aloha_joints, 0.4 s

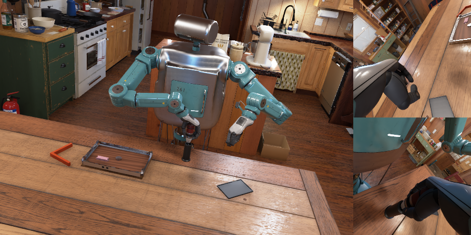R joints 67 21 -85 119 68 -63 -10, 284 49 141, 3 -3 -100, -24 97 -3, 25, tips 16 26 124, 24 66 125, 6 66 124. L joints 42 54 -25 120 63 -81 12, 475 251 242, 0 0 -100, -86 51 0, 2, tips 18 -35 107, 18 -60 108, 7 -43 74. Torso joints 319. Base. Camera 1663 115 911, -89 -9 -44, -16 98 12
[0.739, 0.936, -0.443, 2.097, 1.094, -1.407, 0.215, 0.02, 0.018, -0.035, 0.107, 0.018, -0.060, 0.108, 0.007, -0.043, 0.074, 1.171, 0.374, -1.483, 2.084, 1.183, -1.097, -0.181, 0.26, 0.016, 0.026, 0.124, 0.024, 0.066, 0.125, 0.006, 0.066, 0.124, 0.319, 0.000, 0.000, 0.000]

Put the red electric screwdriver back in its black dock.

[0.739, 0.936, -0.443, 2.098, 1.094, -1.407, 0.215, 0.02, 0.018, -0.035, 0.107, 0.018, -0.059, 0.108, 0.007, -0.043, 0.074, 1.166, 0.371, -1.487, 2.076, 1.177, -1.092, -0.186, 0.11, 0.019, 0.058, 0.111, 0.021, 0.053, 0.121, 0.006, 0.052, 0.118, 0.319, 0.000, 0.000, 0.000]
